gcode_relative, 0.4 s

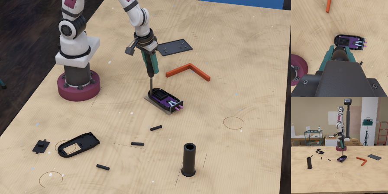R 303 6 149, 13 22 -97, 85 -52 0, 32. Camera 686 -1460 1160, -21 77 -60, 96 26 -1

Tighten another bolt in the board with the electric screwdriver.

G91 G1 X0.0 Y0.0 Z0.0 A0.0 B0.0 C0.0 S0.5
